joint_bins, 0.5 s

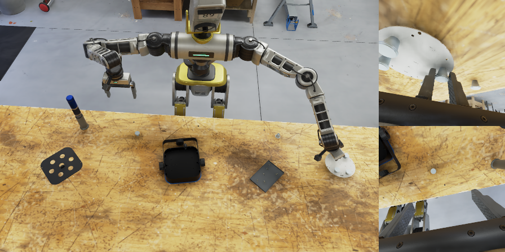R joints 66 83 -39 124 -76 114 -137, 305 -352 286, 0 0 -100, 1 -100 0, 110. L joints 82 62 -119 47 -103 68 -71, 399 683 45, -21 50 -84, -92 -39 -1, 25. Torso joints 385. Base. Camera 1158 27 1245, -59 -5 -81, -8 100 0

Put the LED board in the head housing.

170 123 93 123 134 132 150 87 138 142 127 158 111 125 127 0 137 128 128 128
